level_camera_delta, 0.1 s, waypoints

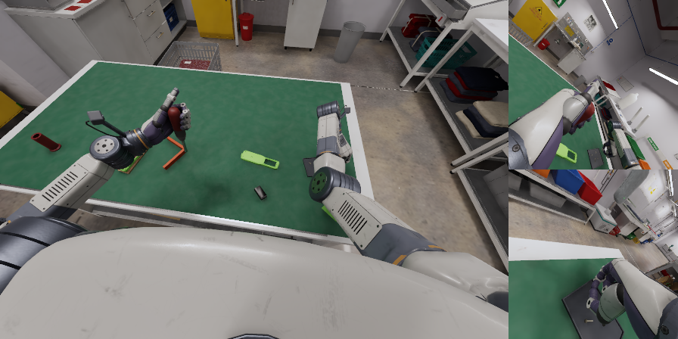R 355 621 404, 4 100 -8, 59 -8 -80, 0, tips 18 41 106, 19 54 108, 6 45 63, -10 43 56, -22 41 51. L -170 343 365, 100 0 2, 2 0 -100, 0, tips 67 -95 79, 21 -47 87, 5 -42 83, -11 -39 78, -30 -53 80. Base. Head 9 60. Camera 660, 0 87 50, 100 0 0

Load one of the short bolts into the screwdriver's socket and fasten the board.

R502496499500500500500t503517488i503485489m500500500r500500501l500500500 L500500500501500501500t497499501i500501494m500500495r500500497l500500499 B500500500 E499500
